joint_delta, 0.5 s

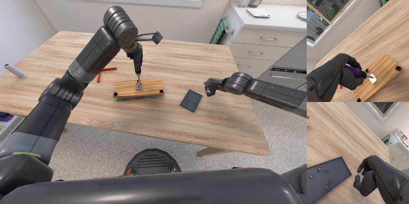R joints 77 75 -90 116 44 -55 63, 471 -353 57, 0 1 -100, 99 -12 0, 1, tips 17 36 106, 18 59 108, 7 44 74, -10 40 66, -21 39 60. L joints 74 16 -51 100 40 -106 49, 531 41 224, -4 4 -100, -99 13 4, 22, tips 14 -26 124, 23 -62 125, 6 -65 125, -10 -43 57, -22 -42 51. Torso joints 243. Base. Head -3 53. Camera 108 -6 557, 53 -3 -85, -6 -100 0

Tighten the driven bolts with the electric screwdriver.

R500500500500500500500501t500500500i500500500m500500500r500500500l500500500 L485498490507487508508485t501478493i499510497m500512496r500500499l500500500 B500500500
